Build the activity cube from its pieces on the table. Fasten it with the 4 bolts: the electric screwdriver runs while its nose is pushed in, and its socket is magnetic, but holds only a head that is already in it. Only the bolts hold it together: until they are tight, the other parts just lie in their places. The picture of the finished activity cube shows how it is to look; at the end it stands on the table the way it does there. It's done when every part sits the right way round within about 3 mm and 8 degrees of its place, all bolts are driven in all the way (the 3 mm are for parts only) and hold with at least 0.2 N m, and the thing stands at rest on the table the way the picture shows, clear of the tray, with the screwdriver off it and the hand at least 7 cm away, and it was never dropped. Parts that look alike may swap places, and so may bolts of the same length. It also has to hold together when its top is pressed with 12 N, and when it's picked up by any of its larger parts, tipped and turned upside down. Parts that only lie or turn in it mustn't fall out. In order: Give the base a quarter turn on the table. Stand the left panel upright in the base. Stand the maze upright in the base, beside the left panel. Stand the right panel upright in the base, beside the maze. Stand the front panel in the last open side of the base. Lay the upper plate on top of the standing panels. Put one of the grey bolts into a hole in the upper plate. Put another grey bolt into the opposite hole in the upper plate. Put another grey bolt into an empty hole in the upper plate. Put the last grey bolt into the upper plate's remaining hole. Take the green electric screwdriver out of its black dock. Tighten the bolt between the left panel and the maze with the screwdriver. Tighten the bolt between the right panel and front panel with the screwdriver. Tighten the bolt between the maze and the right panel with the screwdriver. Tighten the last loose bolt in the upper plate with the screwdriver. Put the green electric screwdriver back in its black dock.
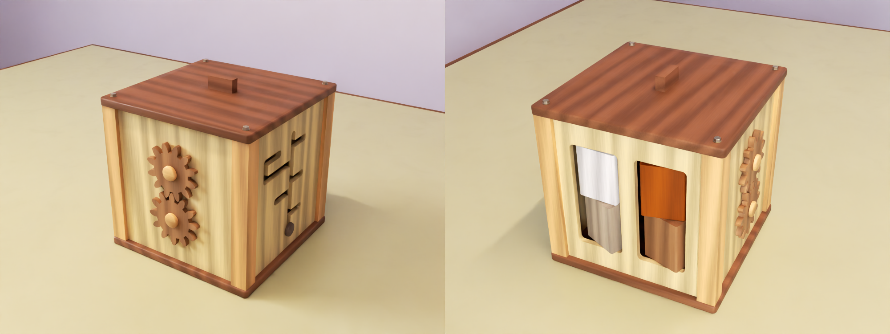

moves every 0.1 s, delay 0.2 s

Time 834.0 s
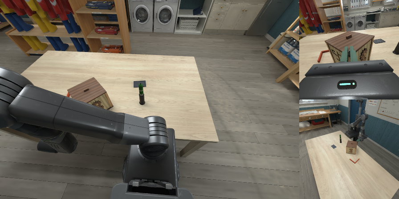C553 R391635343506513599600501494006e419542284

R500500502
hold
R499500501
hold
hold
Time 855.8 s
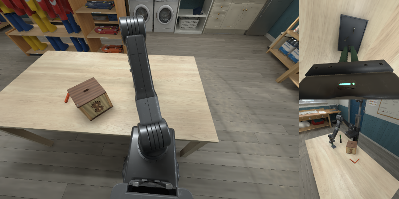C553 R481680431500600500465500593009e479548374

R498506499
R500504499
R501503499
R501502499
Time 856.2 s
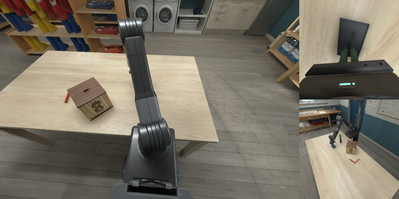C553 R480683431500600500464500593009e478550375

R500501499
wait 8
R500501499500501500491
hold
hold
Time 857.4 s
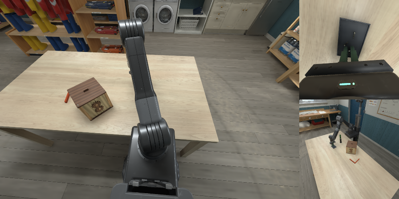C553 R480683431500600500465500594009e478551375

hold
hold
hold
hold
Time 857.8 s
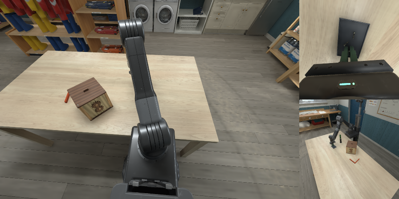C553 R480683431500600500465500594006e478551375

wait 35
R499497498500499501500
R496490497
R490481495499499503500
R481475491497498506500
R472472488496498508500
R464471486495498510500
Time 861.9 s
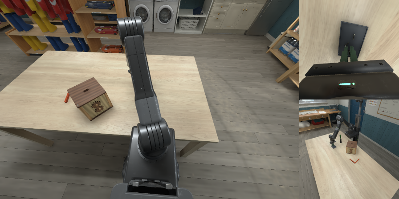C553 R477678429497600499464500593006e478546371

R461471485494499512500
R460470485494499513500
R459469485493499514500
R459469486493500514500
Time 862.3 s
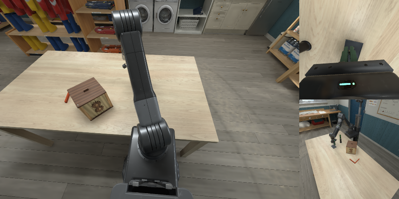C553 R461665423481598491462501592006e476539364

R459469487493500514500
R459468485492499514500
R459468485493499514500
R459468485493499514500
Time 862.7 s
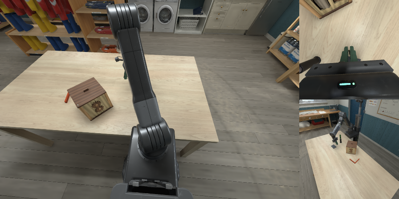C553 R440650417460589480460503592006e474534360

R458469485493498514500
R458471484493498514500
R458474484493498514500
R456478483494498514500
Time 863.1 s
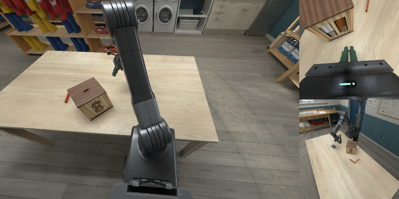C553 R421636410443577470457504590006e472532356

R456484483494499514500
R456490484495500513500
R460496486496501512500
R465501487497501510500
